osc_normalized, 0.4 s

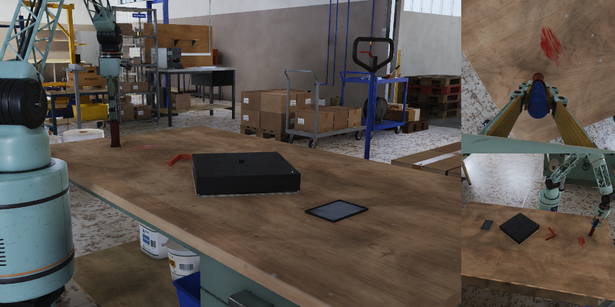R 764 22 148, 0 0 -100, -96 -28 1, 31. Base. Camera -1141 -808 419, 96 15 -22, 16 -99 0

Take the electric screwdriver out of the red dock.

[0.009, -0.002, 0.390, 0.000, 0.000, 0.000, 1.00, 0.000, 0.000, 0.000]
